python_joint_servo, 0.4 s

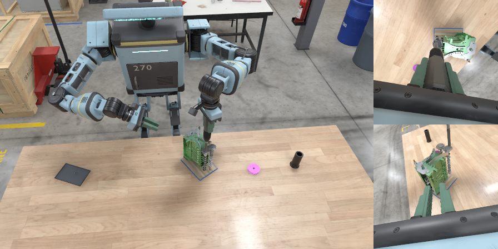R joints 75 38 -64 113 -95 45 -19, 456 7 271, 14 85 -50, 99 -17 0, 16. L joints 117 34 -86 77 -84 101 -27, 563 228 363, 0 -1 -100, -94 -34 0, 31. Torso joints 475. Base. Camera 1338 77 1191, -69 6 -72, 9 100 0
right.servo_j([1.301, 0.663, -1.120, 1.970, -1.660, 0.789, -0.332])
right.gripper.move(0.016)
left.servo_j([2.048, 0.595, -1.506, 1.336, -1.459, 1.762, -0.463])
left.gripper.move(0.031)
torso.move(0.475)
base.move(0.000, 0.000, 0.000)

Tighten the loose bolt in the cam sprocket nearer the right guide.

right.servo_j([1.303, 0.663, -1.120, 1.970, -1.660, 0.789, -0.331])
left.servo_j([2.048, 0.584, -1.508, 1.324, -1.463, 1.764, -0.464])
left.gripper.move(0.000)
